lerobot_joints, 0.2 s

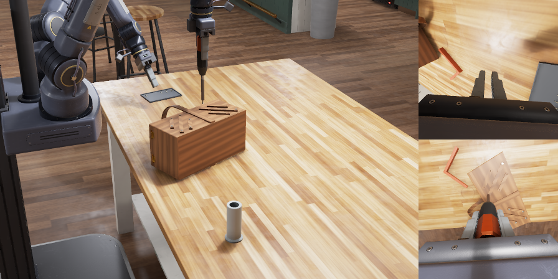R joints -18 29 -6 86 -18 71 19, 497 -159 1101, 0 0 -100, 0 -100 0, 32. L joints 35 41 9 113 31 20 -57, 438 244 868, 27 -47 -84, 3 87 -49, 11. Torso joints 581. Base. Camera -83 -1859 1673, 30 85 -44, 94 -34 -1
{"right_j1.pos": -17.6, "right_j2.pos": 28.9, "right_j3.pos": -5.7, "right_j4.pos": 85.7, "right_j5.pos": -17.6, "right_j6.pos": 70.6, "right_j7.pos": 18.9, "right_grip.pos": 29, "left_j1.pos": 34.7, "left_j2.pos": 40.5, "left_j3.pos": 9.0, "left_j4.pos": 113.4, "left_j5.pos": 31.0, "left_j6.pos": 19.8, "left_j7.pos": -57.4, "left_grip.pos": 10, "t1.pos": 581.5, "forward.pos": 0.0, "left.pos": 0.0, "turn_left.pos": 0.0}

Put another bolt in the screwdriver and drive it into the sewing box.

{"right_j1.pos": -17.6, "right_j2.pos": 28.8, "right_j3.pos": -5.7, "right_j4.pos": 85.6, "right_j5.pos": -17.6, "right_j6.pos": 70.8, "right_j7.pos": 18.9, "right_grip.pos": 1, "left_j1.pos": 29.5, "left_j2.pos": 40.4, "left_j3.pos": 3.0, "left_j4.pos": 111.0, "left_j5.pos": 20.0, "left_j6.pos": 19.9, "left_j7.pos": -62.7, "left_grip.pos": 10, "t1.pos": 581.6, "forward.pos": 0.0, "left.pos": -0.2, "turn_left.pos": 0.0}
